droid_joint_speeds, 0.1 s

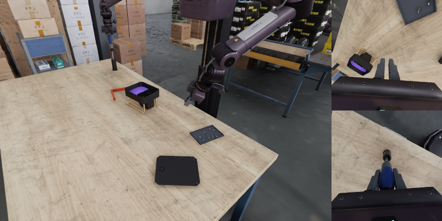R joints 75 76 -116 35 -60 30 -152, 301 -750 1004, 0 0 -100, -50 86 0, 30. L joints 51 71 -89 96 -40 13 65, 406 267 941, 8 -52 -85, 72 63 -31, 9. Torso joints 924. Base. Camera 962 785 1394, -53 -64 -55, -78 63 1

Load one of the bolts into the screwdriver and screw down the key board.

[0.32, 0.16, 0.05, 0.14, -0.30, -0.25, -0.18, 1.00, 0.06, 0.02, -0.20, 0.05, 0.05, -0.24, -1.57, 0.93, 0.000, 0.000, 0.000, 0.00]
